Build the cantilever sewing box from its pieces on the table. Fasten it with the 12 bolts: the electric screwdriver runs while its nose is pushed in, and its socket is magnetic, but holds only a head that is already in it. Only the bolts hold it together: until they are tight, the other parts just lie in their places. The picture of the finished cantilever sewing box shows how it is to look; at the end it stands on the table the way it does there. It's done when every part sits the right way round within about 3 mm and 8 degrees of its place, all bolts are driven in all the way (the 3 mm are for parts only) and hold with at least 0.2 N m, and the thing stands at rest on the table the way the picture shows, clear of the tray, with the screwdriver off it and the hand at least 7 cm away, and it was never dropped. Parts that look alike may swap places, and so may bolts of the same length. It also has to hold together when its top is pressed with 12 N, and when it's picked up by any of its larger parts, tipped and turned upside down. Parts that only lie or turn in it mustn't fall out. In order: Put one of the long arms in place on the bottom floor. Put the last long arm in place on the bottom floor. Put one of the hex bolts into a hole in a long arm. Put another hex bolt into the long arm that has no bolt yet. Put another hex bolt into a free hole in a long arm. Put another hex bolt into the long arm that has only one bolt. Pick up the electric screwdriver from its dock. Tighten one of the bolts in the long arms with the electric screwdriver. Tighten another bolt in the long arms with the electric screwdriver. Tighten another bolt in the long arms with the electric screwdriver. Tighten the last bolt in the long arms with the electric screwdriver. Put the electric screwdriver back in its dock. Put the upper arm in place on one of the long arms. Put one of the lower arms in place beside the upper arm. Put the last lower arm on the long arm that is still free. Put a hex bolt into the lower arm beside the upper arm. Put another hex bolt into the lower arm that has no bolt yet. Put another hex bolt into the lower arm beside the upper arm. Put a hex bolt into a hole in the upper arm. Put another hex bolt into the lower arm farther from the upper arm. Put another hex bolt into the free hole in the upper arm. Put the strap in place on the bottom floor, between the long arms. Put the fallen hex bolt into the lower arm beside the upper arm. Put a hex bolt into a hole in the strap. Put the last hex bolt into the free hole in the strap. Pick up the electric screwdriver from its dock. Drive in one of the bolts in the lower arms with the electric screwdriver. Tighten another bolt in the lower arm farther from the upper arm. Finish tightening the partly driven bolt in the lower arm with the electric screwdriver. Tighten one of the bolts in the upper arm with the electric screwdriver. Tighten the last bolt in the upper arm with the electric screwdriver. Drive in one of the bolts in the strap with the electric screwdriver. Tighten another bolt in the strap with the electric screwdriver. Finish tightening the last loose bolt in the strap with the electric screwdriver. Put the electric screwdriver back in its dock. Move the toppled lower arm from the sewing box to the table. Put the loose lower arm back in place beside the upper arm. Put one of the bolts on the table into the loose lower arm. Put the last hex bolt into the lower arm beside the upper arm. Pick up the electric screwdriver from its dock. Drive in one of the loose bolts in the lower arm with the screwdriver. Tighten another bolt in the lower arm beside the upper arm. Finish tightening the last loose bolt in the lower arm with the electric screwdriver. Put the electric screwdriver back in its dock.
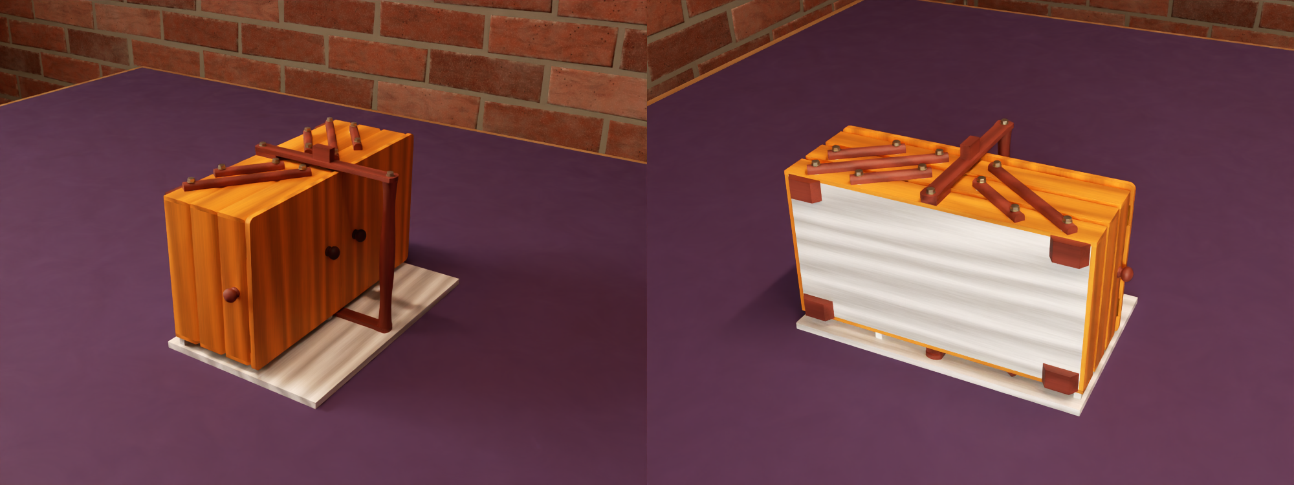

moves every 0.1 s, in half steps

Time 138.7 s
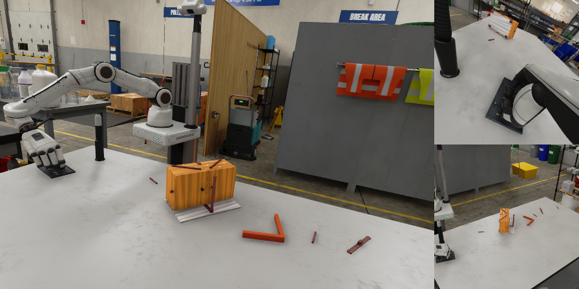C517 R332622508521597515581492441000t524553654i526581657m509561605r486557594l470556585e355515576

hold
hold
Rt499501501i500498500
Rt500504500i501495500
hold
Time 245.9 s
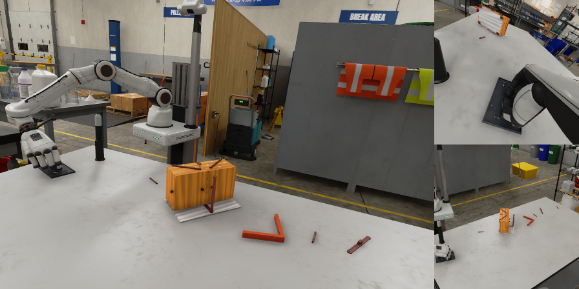C517 R332622505522597512574492433000t524553654i526580657m509562605r486557594l470556585e356513577

Rt500504500i501495500
Rt500504500i501495500
R501498502t500500499i500499499
R501494502t500500499m500500498r500500498l500500498
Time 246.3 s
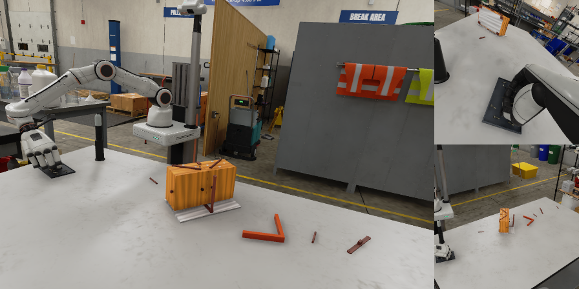C517 R332622505522597512574492433000t524556655i526577657m509562605r486557594l470556585e356513577

R501490502m500500497r500500497
R500486500m500500496r500500497l500500497
R500486500i500499500r500501498
R500486500r500501498
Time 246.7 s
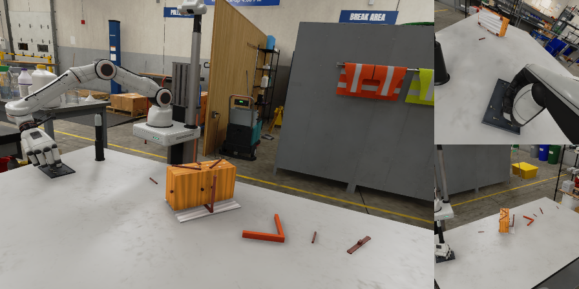C517 R332620505522597512574492433000t524555654i526577656m509562602r486557591l470556582e356512577

R501488502m500500499
hold
hold
hold
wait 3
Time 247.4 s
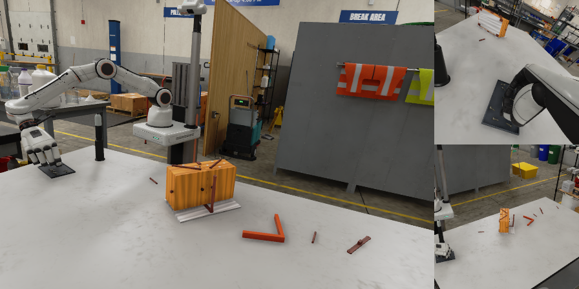C517 R332619505522597512574492433000t524555654i526577657m509562601r486558589l470556581e356511577

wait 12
R502496501
R509490498498498499500
R520482495496494499500
R535476491497488497500
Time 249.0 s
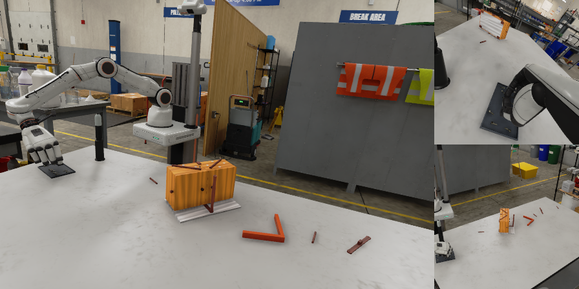C517 R335616504523597511576490435000t524555654i526577657m509562601r486558589l470556581e357510577

R549476486497486497500
R563476481495482497500
R573472480495480497500
R584468478493478496500
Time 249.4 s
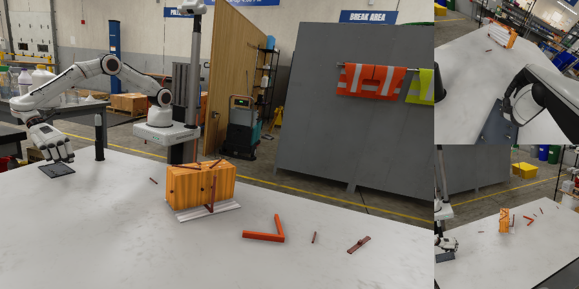C517 R347611500523597511583487445000t524555654i526577657m509562601r486558589l470556581e363506574

R591466476491476494500
R593466476491476494500
R590468478491476496500
R590468478490476497500
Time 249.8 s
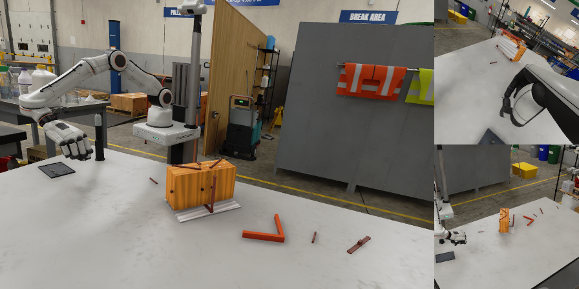C517 R369604494523597508592481465000t524555654i526577657m509562601r486558589l470556581e372500571

R593466475490476497500
R593466476490478497500
R590464480490478497500
R592464480490480497500
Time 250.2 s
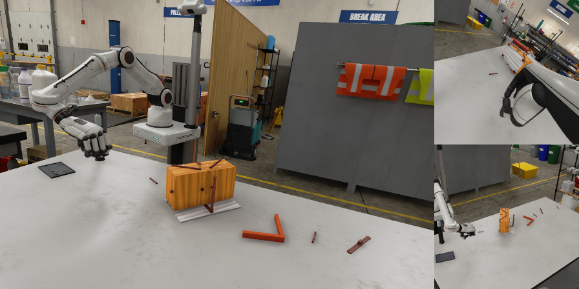C517 R390596488522597505596479483000t524555654i526577657m509562601r486558589l470556581e383495568

R592464478488480499500
R594466481488480499500
R596466481487482501500
R594468481487484501500
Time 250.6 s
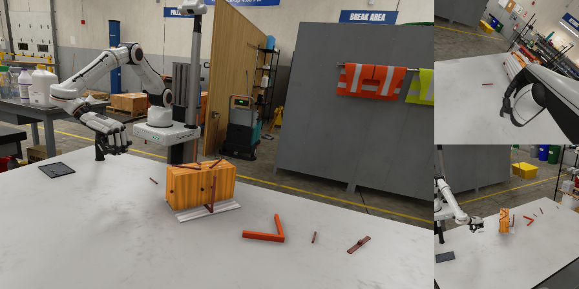C517 R411589483520598499598480499000t524555654i526577657m509562601r486558589l470556581e393490568

R594466479485482500500
R592468478485482500500
R594468479485484500500
R594470481485486502500
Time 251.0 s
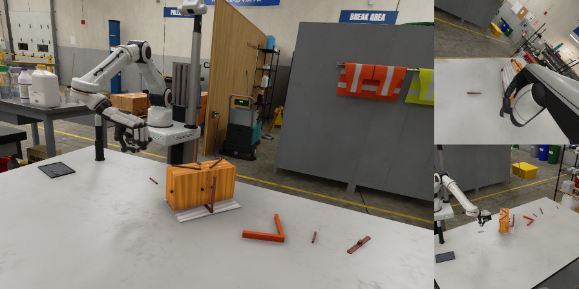C517 R432583478519598491597482514000t524555654i526577657m509562601r486558589l470556581e403487567

R593470483485486502500
R595470483483486502500
R595474483483486502500
R595478483484486500500
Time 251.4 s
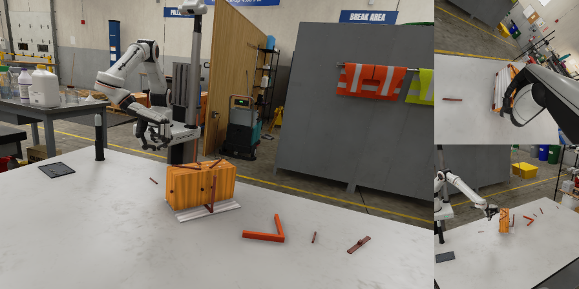C517 R453577473518597482596488527000t524555654i526577657m509562601r486558589l470556581e413485568

R595480483482486499500
R595484485482486499500
R595486485482488499500
R598492488482488499500
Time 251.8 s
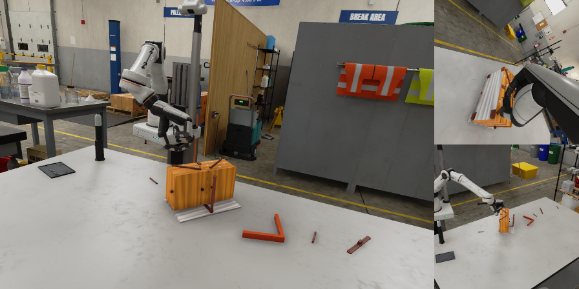C517 R474574468519594472592492538000t524555654i526577657m509562601r486558589l470556581e422486568

R599496493482486499500
R594498495484486500500
R583500499486488498500
R572504500486490498500
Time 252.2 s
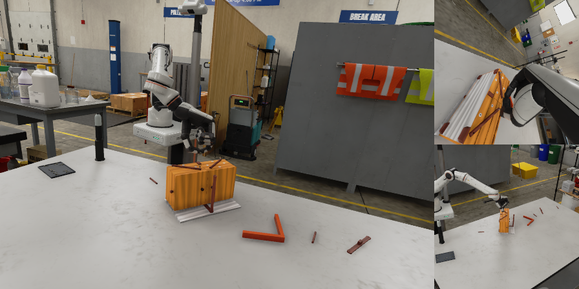C517 R493574467522591464588497547000t524555654i526577657m509562601r486558589l470556581e430488567

R564510502488490499500
R549514502490492497500
R534514503494494498500
R516514502
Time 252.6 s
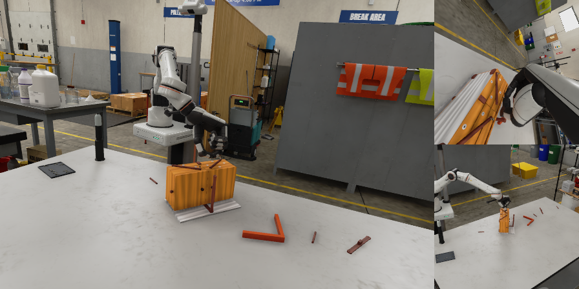C517 R505578466524588460585501552000t524555654i526577657m509562601r486558589l470556581e435490566

R505516503499498498500
R499512504
hold
hold
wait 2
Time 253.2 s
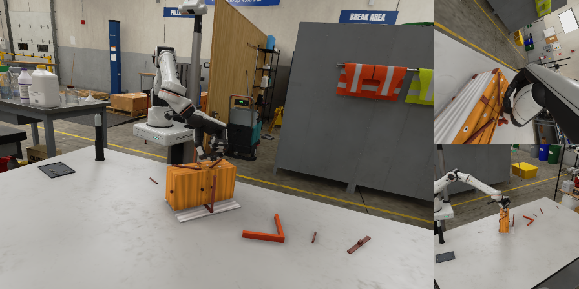C517 R505580466525588460585500553000t524555654i526577657m509562601r486558589l470556581e435491566

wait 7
R498498499
R499500489
R496504483
R495508486
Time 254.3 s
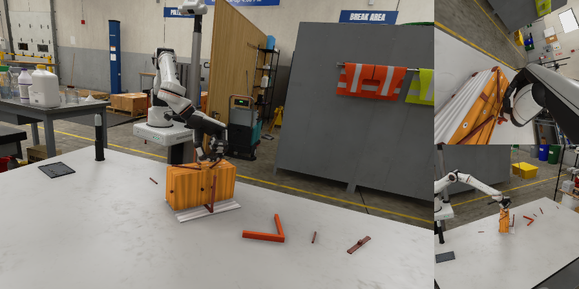C517 R505580465525588459585500553000t524555654i526577657m509562601r486558589l470556581e435493564

R496506493
R499502496
R498502499
hold
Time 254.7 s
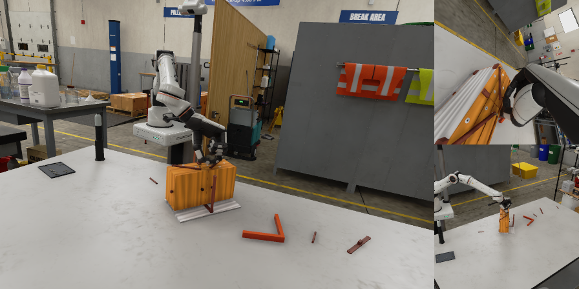C517 R504582462525588460585500553000t524555654i526577657m509562601r486558589l470556581e435495562

R499498502
hold
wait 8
R499500504
hold
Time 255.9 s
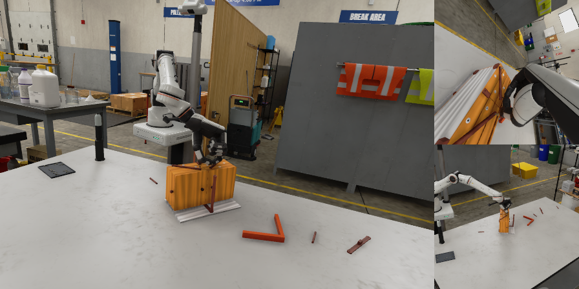C517 R504583462525588460585500553000t524555654i526577657m509562601r486558589l470556581e435495562

R499500502
R499500502
R501502502
hold
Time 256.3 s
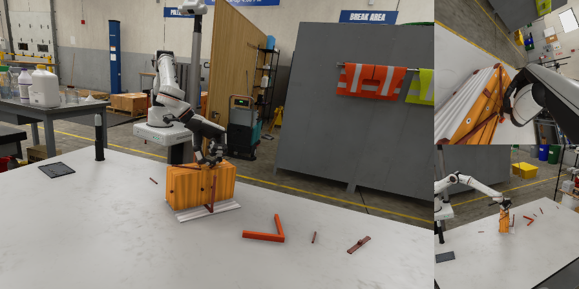C517 R505583462525588460585500553000t524555654i526577657m509562601r486558589l470556581e436496562

R501498502498502499500
R499496502494502498500
R497496503491500496500
R497498505489500493500
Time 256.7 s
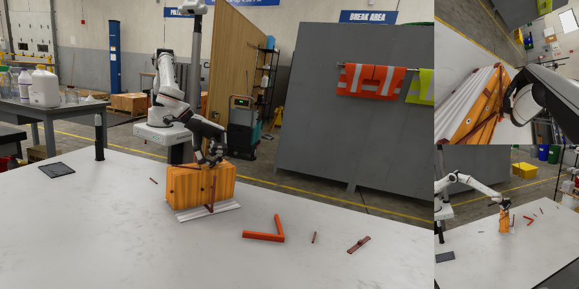C517 R505583462527585455585500552000t524555654i526577657m509562601r486558589l470556581e435494564

R497498505487500493500
R497496505487500493500
R497498505487500493500
R498498506487498493500
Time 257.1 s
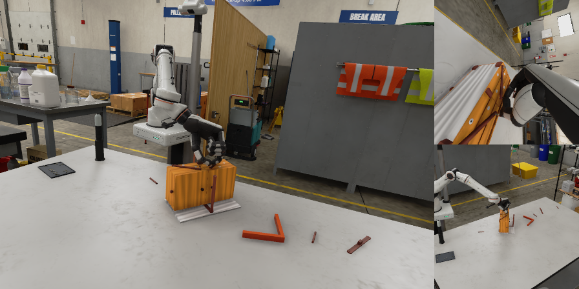C517 R504583462531580448585500552000t524555654i526577657m509562601r486558589l470556581e433489567

R498498506487498493500
R498498506487500493500
R498500506488500491500
R499498504488500491500
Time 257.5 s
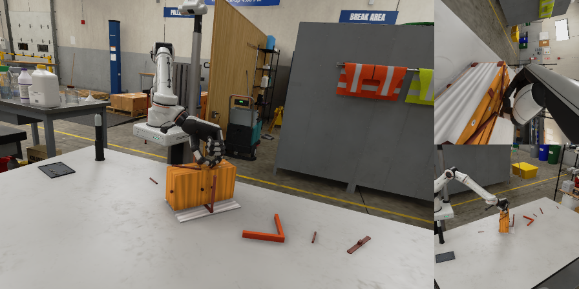C517 R504582463537572441585500552000t524555654i526577657m509562601r486558589l470556581e432486569

R497498505487500493500
R497500505487500493500
R497500505487500493500
R497498505487500493500
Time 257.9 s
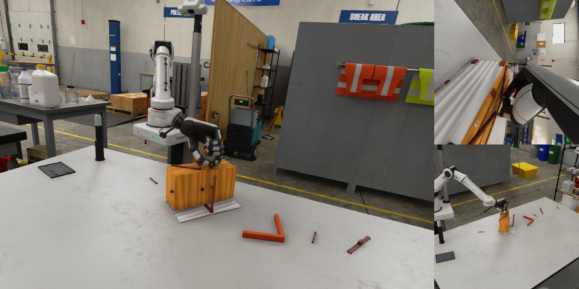C517 R504582463540563434585500552000t524555654i526577657m509562601r486558589l470556581e431484571

R497498505487500493500
R497500505487500493500
R498502506487500493500
R498500506487500493500
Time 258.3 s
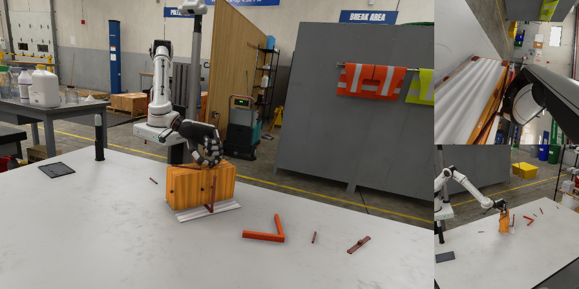C517 R504582463543556429585500552000t524555654i526577657m509562601r486558589l470556581e430483572

hold
R499498502497500497500
R499498502
hold
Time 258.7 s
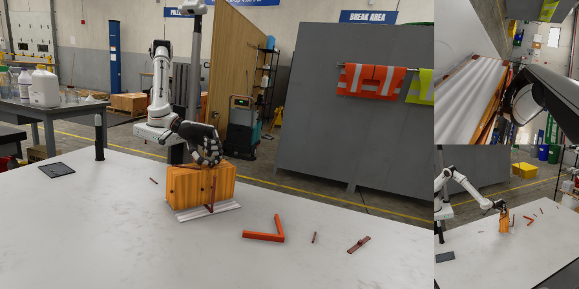C517 R504582463544552427586500552000t524555654i526577657m509562601r486558589l470556581e430483572

hold
hold
R499500504496498499500
R499500504491498496500
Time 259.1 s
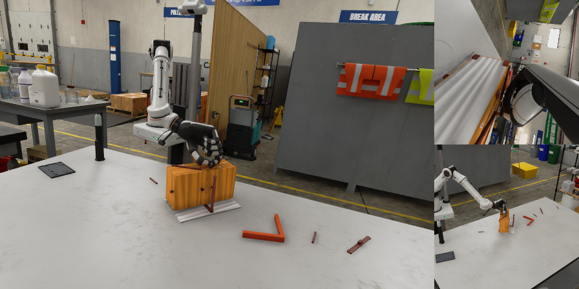C517 R504582463545550426585500553000t524555654i526577657m509562601r486558589l470556581e430483571

R497502503489500493500
R497500503491500494500
R499500504493500496500
R499500504
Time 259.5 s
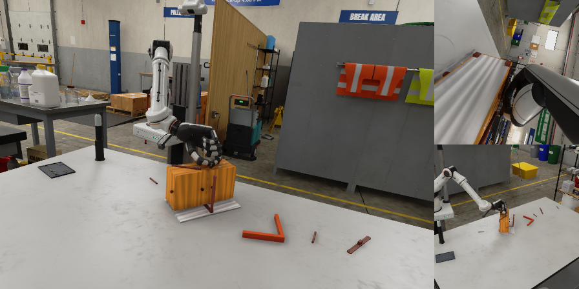C517 R504583464547544423585500552000t524555654i526577657m509562601r486558589l470556581e429484571

R499500504498500499500
hold
hold
hold
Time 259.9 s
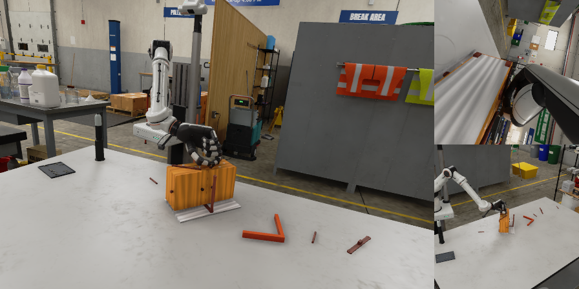C517 R504583464547543423585500552000t524555654i526577657m509562601r486558589l470556581e429484571

hold
hold
hold
Rt500499500i500501500
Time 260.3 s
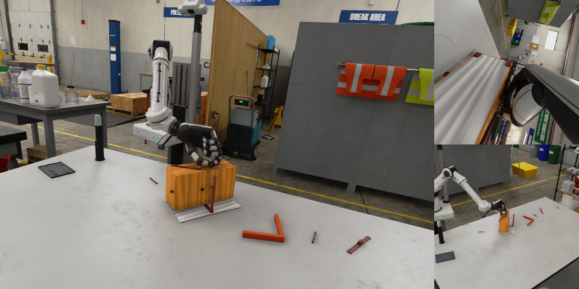C517 R504583464547543423585501552000t524555654i526577657m509562601r486558589l470556581e429484571

hold
Rt500497500i500503500
Rt500499500
hold
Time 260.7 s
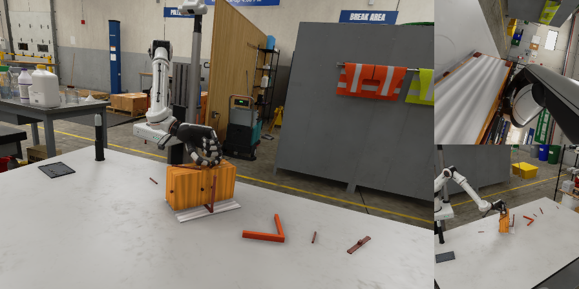C517 R504583464547543423585501552000t524553654i526579657m509562601r486558589l470556581e429484571

hold
hold
R499496504i499501500m500500502r500499502l500500502
R496494507m500500503r500500503
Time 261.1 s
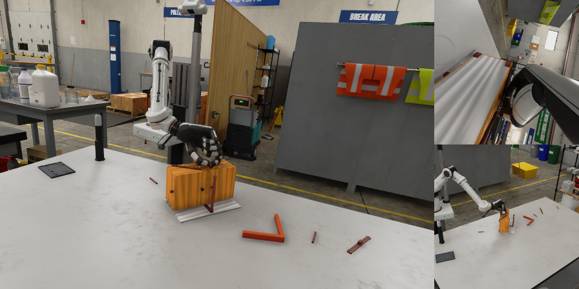C517 R504582464547543423585500552000t524553654i526580657m509562602r486558590l470556582e429484571

R496494507l500500502
R496494507m499500503r500500502l500500502
R496494509r500499502
R496492509t500499500
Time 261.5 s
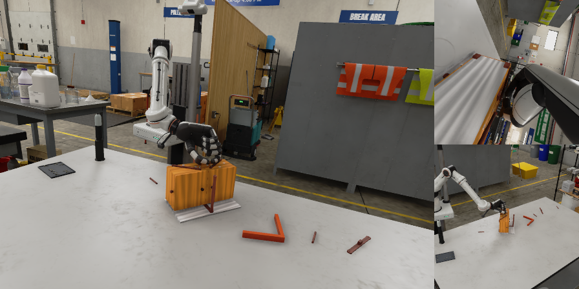C517 R503582465547543423585500552000t524553654i526581657m509561605r486557593l470556584e429483572

R499490502511500507500
R503486497525500515500
R504484493532500519500
R503484495534500521500
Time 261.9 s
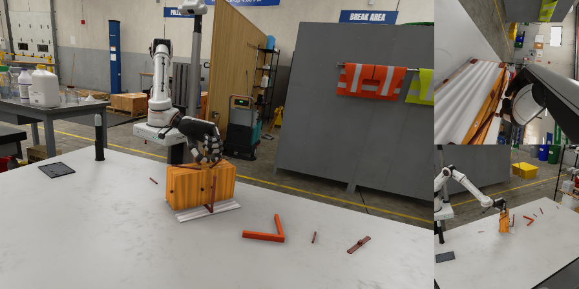C517 R503580465542561433585500553000t524552654i526581657m508561605r486557594l470556585e430482573

R503486495534500521500
R504486493532502521500
R504486493532502519500
R506486493532500519500
